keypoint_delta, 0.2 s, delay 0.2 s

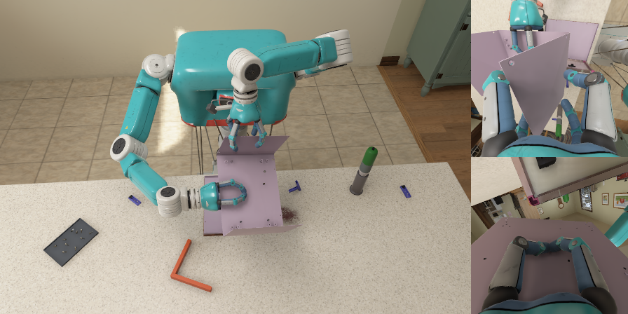R 19 863 601, 99 3 14, -4 -89 45, 1, tips 0 -7 116, 8 0 116, 0 7 116, -6 0 116. L 23 722 684, 2 99 -17, -80 11 59, 62, tips 0 37 123, 47 0 122, 0 -38 123, -37 0 123. Base. Camera 1088, -1 76 65, 100 1 0

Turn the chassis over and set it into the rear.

R500499500500495503500503499t500509493i479500484m500480484r519500484 L515495502507498495493500506t500494498i488500499m500509498r509500498
